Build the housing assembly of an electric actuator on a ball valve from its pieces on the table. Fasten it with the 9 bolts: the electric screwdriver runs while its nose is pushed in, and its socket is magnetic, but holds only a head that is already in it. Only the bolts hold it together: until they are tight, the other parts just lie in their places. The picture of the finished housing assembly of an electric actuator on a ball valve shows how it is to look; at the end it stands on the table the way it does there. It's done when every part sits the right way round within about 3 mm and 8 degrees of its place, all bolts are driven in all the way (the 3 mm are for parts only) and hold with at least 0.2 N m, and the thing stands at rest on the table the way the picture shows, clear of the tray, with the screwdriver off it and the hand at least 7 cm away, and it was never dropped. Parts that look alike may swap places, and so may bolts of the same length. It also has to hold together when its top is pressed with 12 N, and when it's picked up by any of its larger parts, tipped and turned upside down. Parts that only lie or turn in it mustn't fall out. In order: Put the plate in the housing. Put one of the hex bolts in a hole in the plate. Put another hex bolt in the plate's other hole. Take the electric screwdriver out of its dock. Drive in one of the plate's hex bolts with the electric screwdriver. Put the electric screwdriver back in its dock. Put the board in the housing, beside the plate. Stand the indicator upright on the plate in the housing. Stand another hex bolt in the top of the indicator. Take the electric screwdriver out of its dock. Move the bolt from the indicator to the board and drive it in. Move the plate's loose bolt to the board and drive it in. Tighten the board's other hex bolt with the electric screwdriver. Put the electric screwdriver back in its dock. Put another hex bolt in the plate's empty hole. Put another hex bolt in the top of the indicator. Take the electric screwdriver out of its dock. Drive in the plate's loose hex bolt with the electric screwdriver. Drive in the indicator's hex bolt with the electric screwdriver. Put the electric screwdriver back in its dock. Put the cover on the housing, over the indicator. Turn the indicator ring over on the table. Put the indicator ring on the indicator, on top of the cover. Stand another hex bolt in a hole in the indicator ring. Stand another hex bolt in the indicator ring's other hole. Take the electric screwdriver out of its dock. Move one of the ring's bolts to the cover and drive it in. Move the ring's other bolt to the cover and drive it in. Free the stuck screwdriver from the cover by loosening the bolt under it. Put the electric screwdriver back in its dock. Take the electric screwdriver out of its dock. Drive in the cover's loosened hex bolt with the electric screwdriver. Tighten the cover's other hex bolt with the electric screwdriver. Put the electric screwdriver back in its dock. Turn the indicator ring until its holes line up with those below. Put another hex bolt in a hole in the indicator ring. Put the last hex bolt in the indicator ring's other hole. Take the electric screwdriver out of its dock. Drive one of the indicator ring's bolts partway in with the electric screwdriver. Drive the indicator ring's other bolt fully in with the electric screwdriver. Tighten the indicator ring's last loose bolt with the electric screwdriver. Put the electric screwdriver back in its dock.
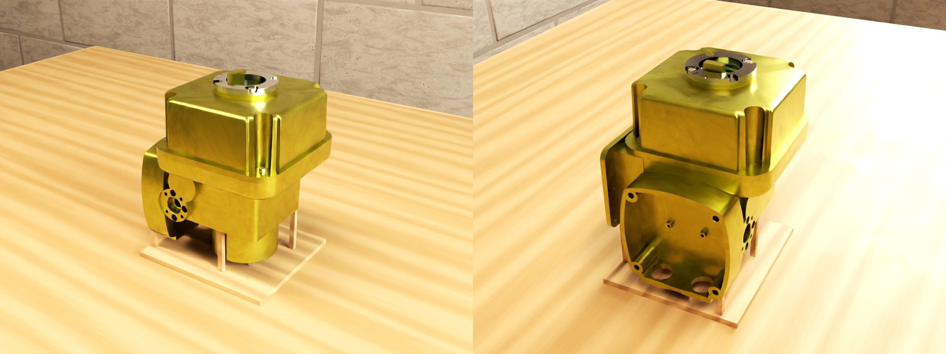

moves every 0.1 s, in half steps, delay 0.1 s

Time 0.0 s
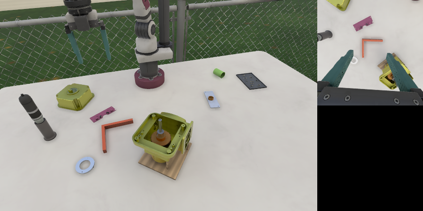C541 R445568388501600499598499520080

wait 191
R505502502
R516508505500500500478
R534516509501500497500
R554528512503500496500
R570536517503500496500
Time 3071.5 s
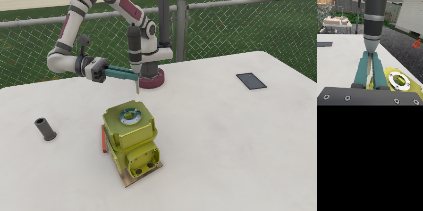C541 R483571367597515483483495402009

hold
hold
hold
hold
hold
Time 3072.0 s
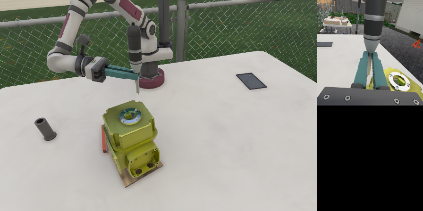C541 R483571367597515483483495402009

hold
hold
hold
hold
hold
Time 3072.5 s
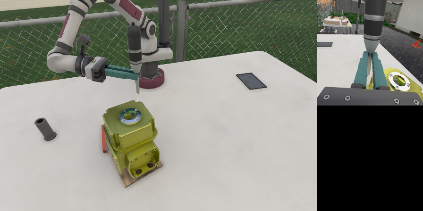C541 R483571367597515483483495402009

hold
hold
hold
hold
hold
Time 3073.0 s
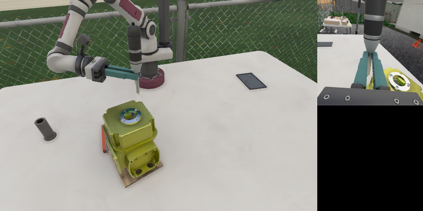C541 R483571367597515483483495402009

hold
hold
hold
hold
hold
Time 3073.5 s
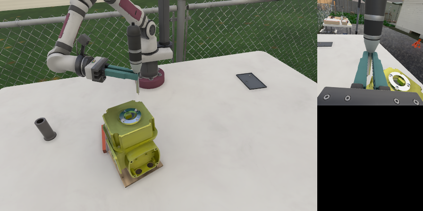C541 R483571367597515483483495402009

hold
hold
hold
hold
hold
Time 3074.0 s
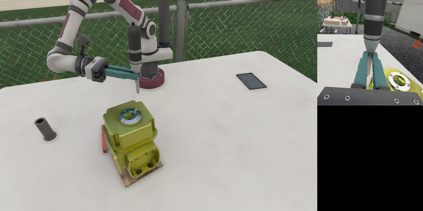C541 R483571367597515483483495402009

hold
hold
hold
hold
hold
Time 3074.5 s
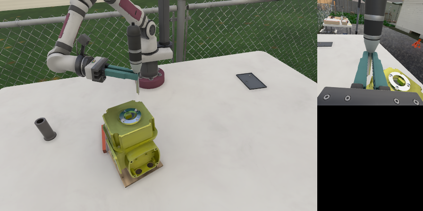C541 R483571367597515483483495402009

hold
hold
hold
hold
hold
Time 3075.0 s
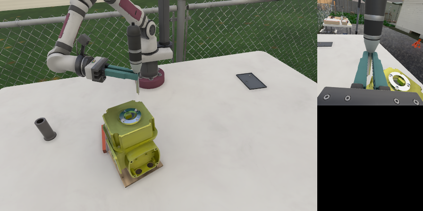C541 R483571367597515483483495402009

hold
hold
hold
hold
hold
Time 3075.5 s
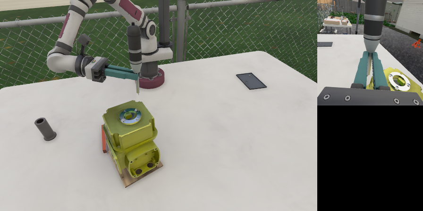C541 R483571367597515483483495402009

hold
hold
hold
hold
hold
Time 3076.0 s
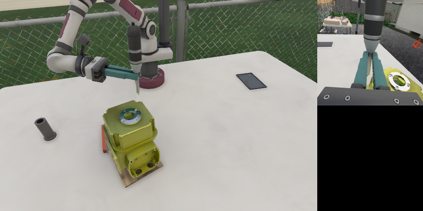C541 R483571367597515483483495402009

hold
hold
hold
hold
hold
